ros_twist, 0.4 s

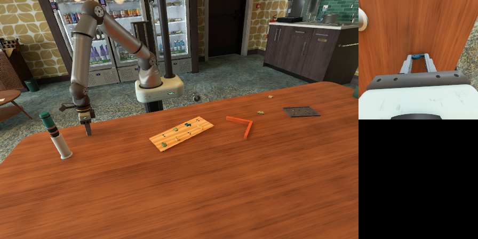R 361 -372 18, 3 -13 -99, -97 -23 0, 32. Base. Camera 1217 -42 522, -84 15 -53, 23 97 -8

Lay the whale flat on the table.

twist: {linear: {x: 0.003, y: -0.013, z: 0.030}, angular: {x: 0.76, y: 0.19, z: 0.00}}
gripper: {position: 0.029}
cmd_vel: {linear: {x: 0.000, y: 0.000}, angular: {z: 0.000}}
